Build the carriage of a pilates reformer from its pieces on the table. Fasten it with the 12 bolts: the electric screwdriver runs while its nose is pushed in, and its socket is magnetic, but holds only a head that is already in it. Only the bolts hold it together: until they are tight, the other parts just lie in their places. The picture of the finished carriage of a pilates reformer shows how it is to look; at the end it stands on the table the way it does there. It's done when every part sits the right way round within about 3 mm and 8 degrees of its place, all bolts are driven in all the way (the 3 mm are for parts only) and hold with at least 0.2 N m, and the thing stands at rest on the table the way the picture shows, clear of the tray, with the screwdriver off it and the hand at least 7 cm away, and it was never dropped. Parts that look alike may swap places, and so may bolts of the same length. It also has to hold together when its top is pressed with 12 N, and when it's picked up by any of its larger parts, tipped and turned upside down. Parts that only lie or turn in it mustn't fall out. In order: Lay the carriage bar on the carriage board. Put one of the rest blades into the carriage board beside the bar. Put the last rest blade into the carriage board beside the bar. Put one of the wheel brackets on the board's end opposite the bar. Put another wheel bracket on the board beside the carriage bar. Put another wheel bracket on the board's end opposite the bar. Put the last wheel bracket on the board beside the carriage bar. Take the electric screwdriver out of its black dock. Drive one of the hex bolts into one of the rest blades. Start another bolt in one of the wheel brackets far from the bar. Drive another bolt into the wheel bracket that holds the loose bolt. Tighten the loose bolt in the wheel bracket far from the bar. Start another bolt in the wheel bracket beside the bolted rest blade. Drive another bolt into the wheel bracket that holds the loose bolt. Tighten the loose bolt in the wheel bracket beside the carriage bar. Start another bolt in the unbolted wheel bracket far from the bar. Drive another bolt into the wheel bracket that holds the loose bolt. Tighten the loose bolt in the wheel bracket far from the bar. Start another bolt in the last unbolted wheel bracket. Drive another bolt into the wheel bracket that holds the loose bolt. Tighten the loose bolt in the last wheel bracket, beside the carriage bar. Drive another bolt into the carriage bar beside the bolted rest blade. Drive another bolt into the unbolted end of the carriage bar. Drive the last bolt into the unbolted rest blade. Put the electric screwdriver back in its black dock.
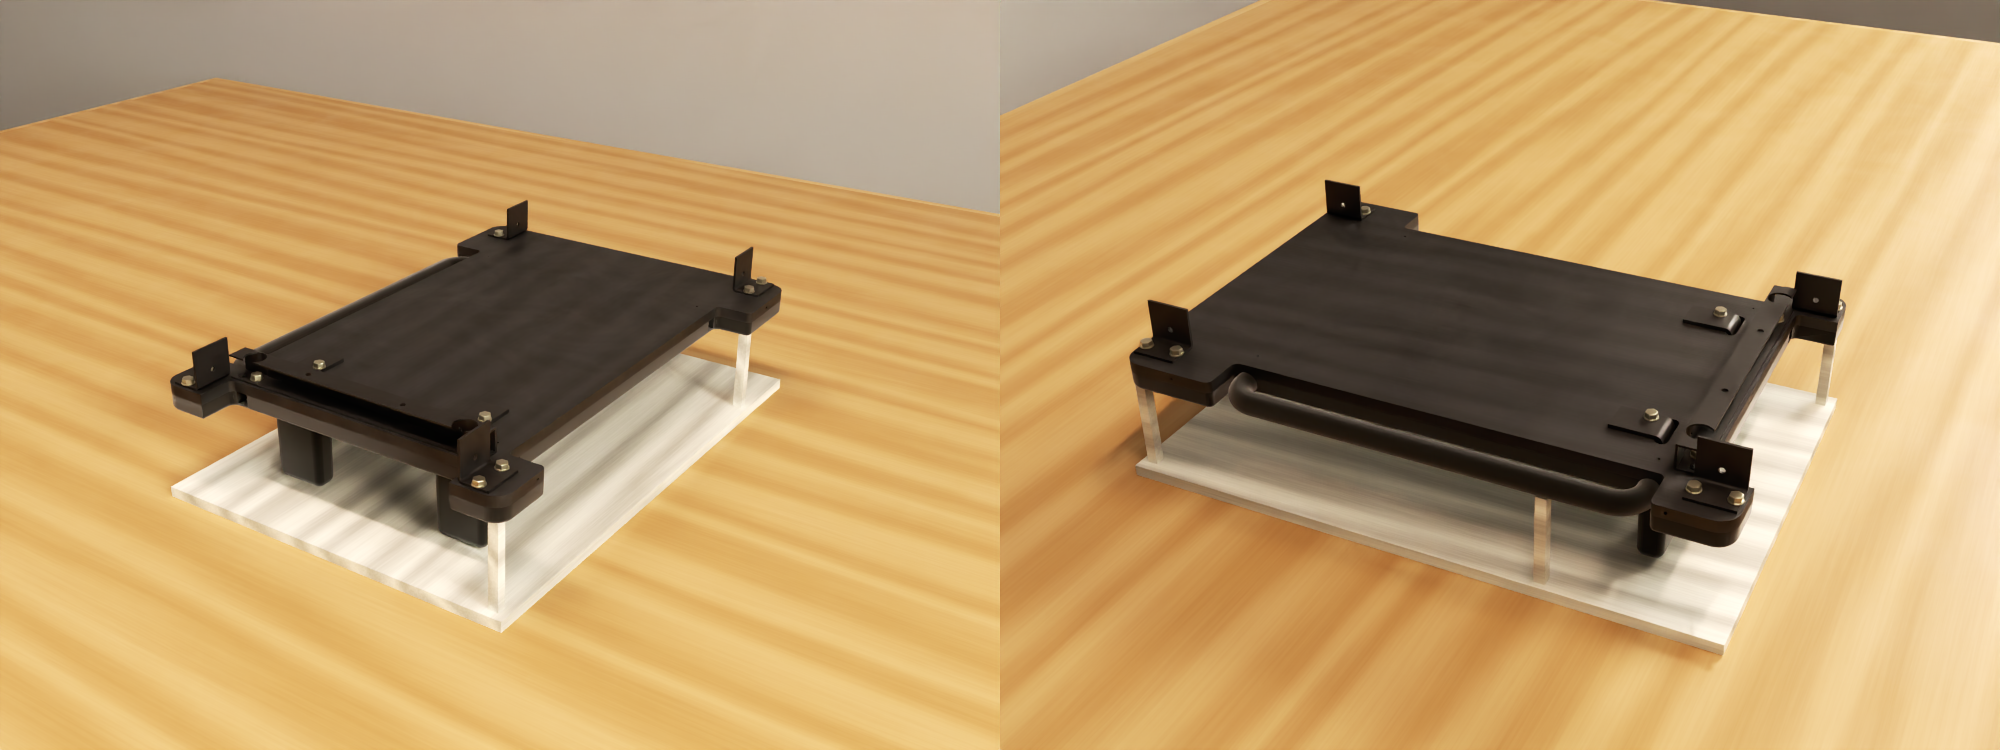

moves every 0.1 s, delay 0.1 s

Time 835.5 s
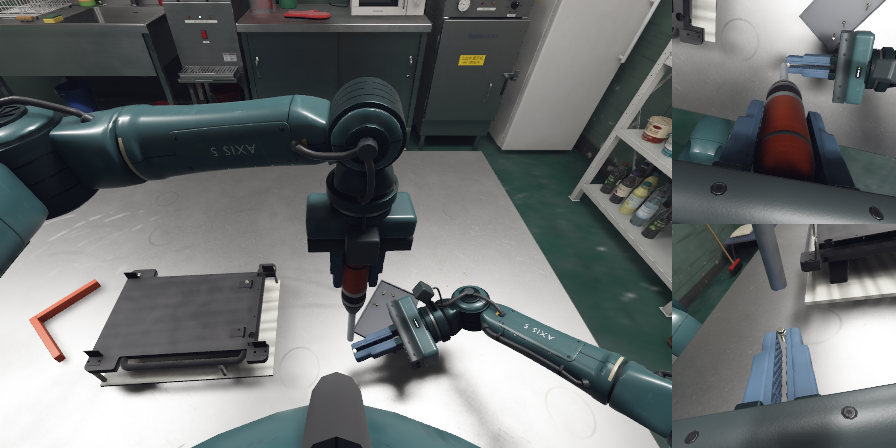C544 R502639315407526474473499596006e594596273 L502590314500600500600500504034e428542314 E500544

hold
hold
L500499500
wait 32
R504499501
R512497503499500499500
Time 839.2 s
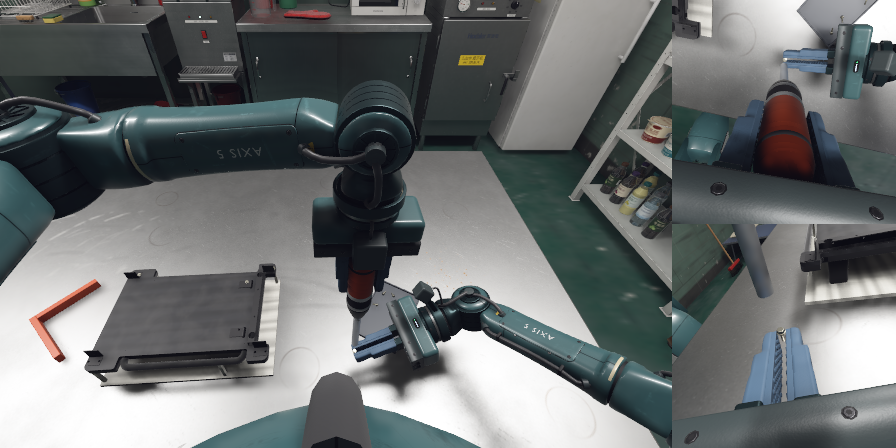C544 R502639315407526474473499596006e595596273 L503589313500600500600500504034e428542314 E500544

R517498507493499493500
R516501510484498484500
R514505513477499474500
R515506516473503465500
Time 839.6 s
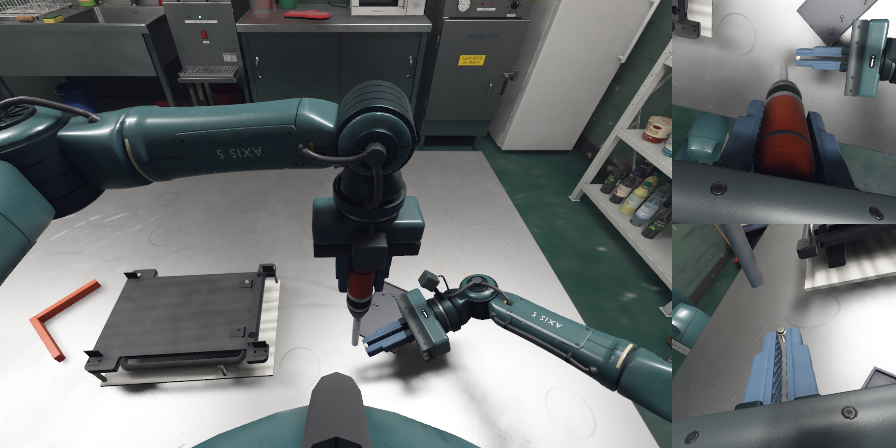C544 R508639319412536467473519594006e596590281 L502589313500600500600500504034e428542314 E500544

R517506518474509459500
R517507518478514458500
R517506518483520458500e494469527
R516506519487526458500
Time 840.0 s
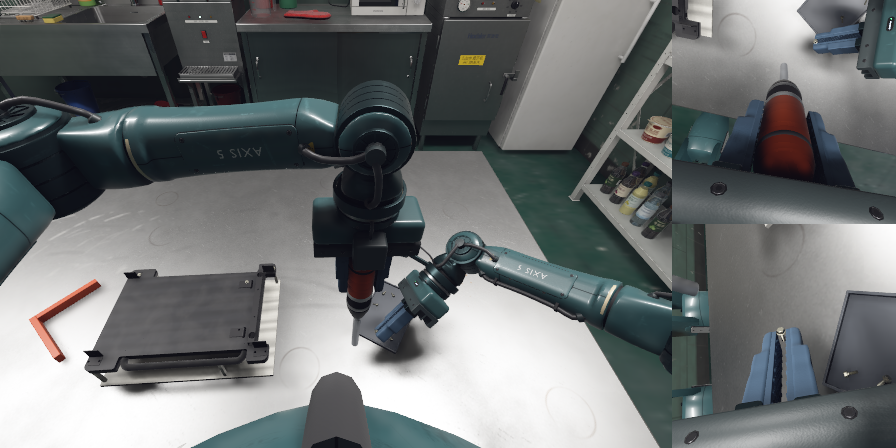C544 R515643327439569461512557581006e593577294 L502589313500600500600500504034e428542314 E500544

R516505519492531461500
R516505520497535463500
R516504521501537465500
R515503520505540468500
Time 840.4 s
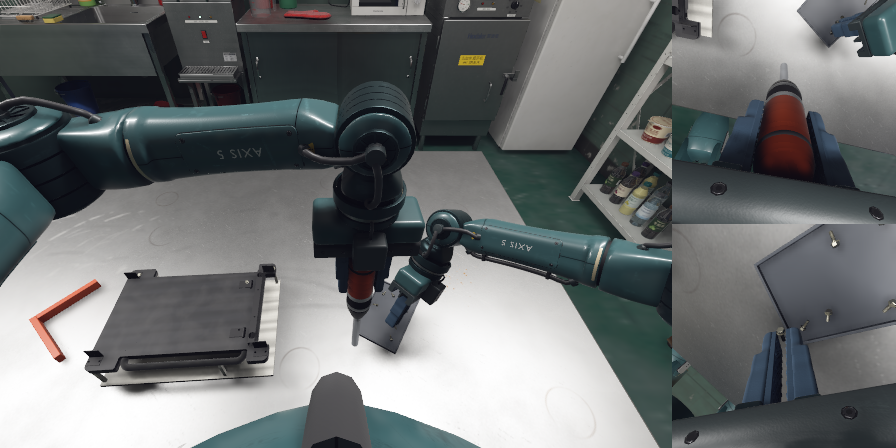C544 R523646336470592476574538555006e590567301 L502590314500600500600500504034e428542314 E500544

R513505518508539474500
R510510515509534480500
R507516511507524487500
R503521505504511494500
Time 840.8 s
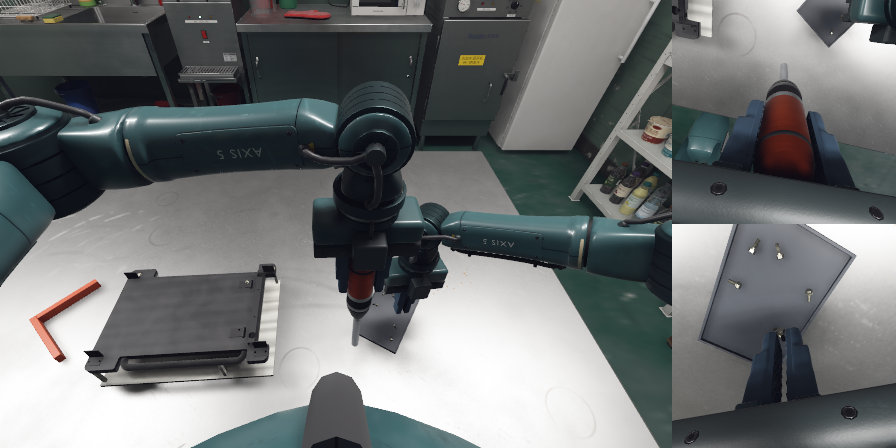C544 R528648343495600494599505514006e586564304 L503590314500600500600500504034e428542314 E500544

R500521500
R499515500
R500509501
R501506500
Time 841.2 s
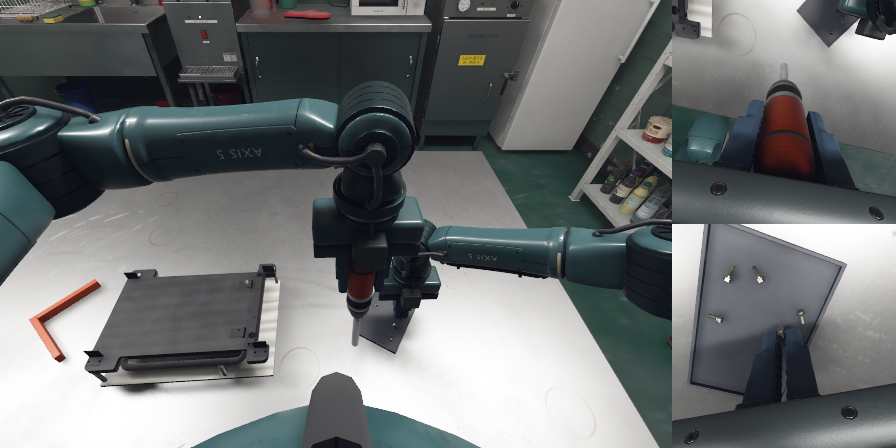C544 R529656344500600498600500504006e582568305 L502590313500600500600500504034e428542314 E500544

R501504499
hold
hold
hold
hold
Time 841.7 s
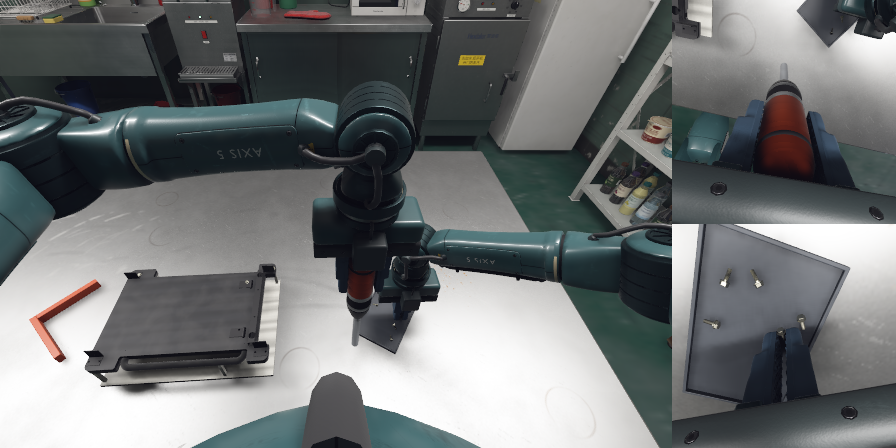C544 R529658344500600498600500504006e582568304 L503590314500600500600500504034e428542314 E500544

hold
R500501500500501500503
hold
R500500500500500500500
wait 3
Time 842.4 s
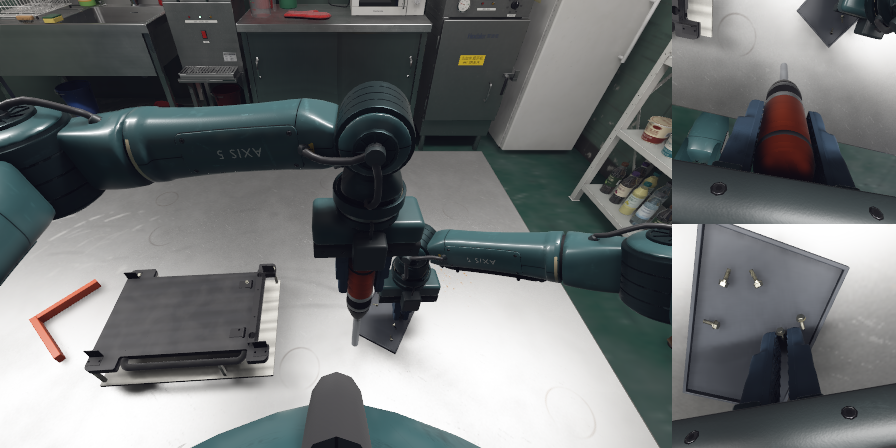C544 R529658344500600498600500504008e582568304 L502590314500600500600500504034e428542314 E500544

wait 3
R500495500
R500490500
R500487500
R500487499
R500491500
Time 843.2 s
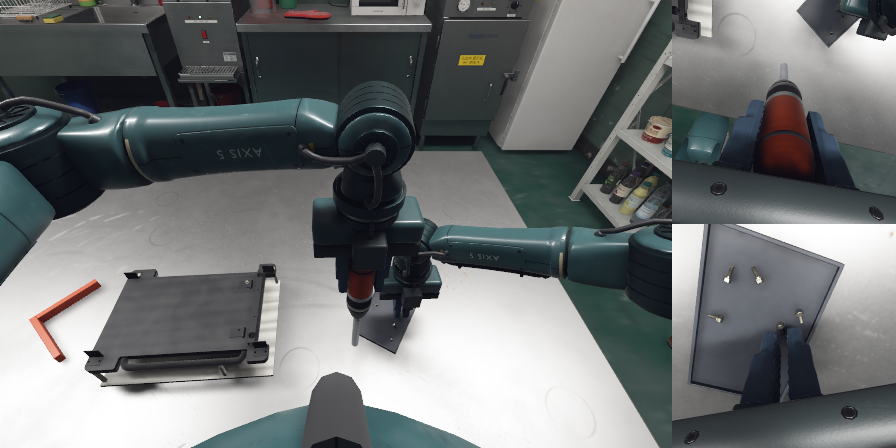C544 R529653344500600498600500504008e584566305 L503590313500600500600500504034e428542314 E500544

hold
hold
hold
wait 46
R500502499
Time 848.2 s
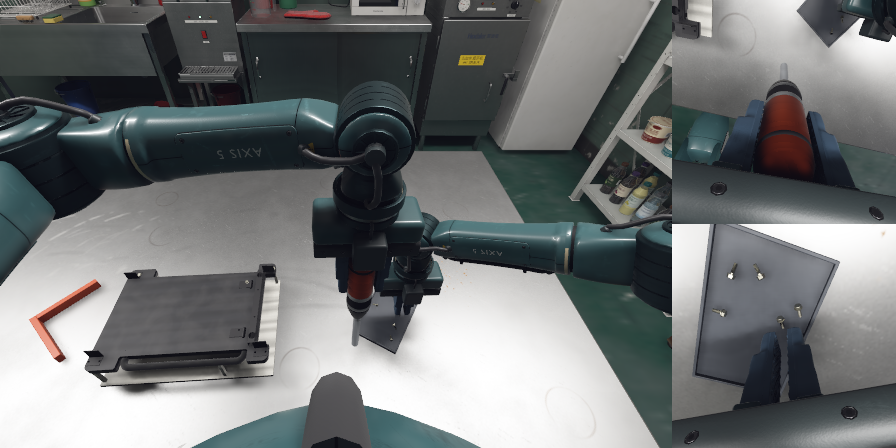C544 R529652344500600498600500504008e584566305 L502590313500600500600500504034e428542314 E500544

R500507498500501500500
R500510498
R500509499
R500507499
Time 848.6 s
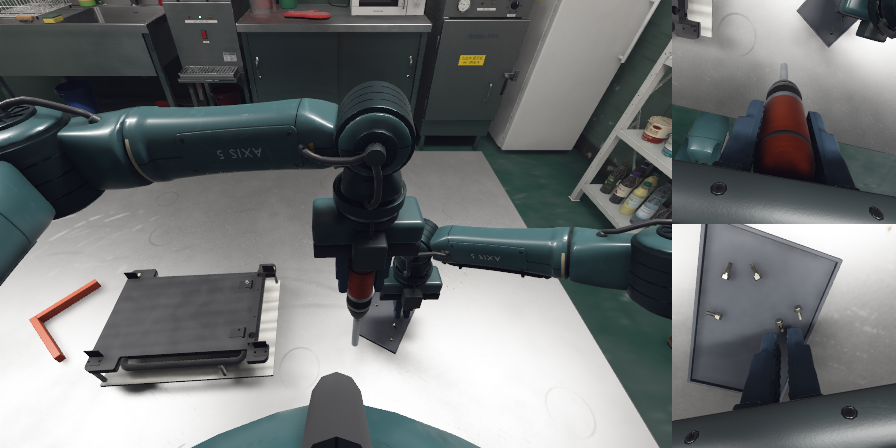C544 R529655343500600498600500503008e583567304 L502590313500600500600500504034e428542314 E500544

R500506499
R499505500
R499505500
hold
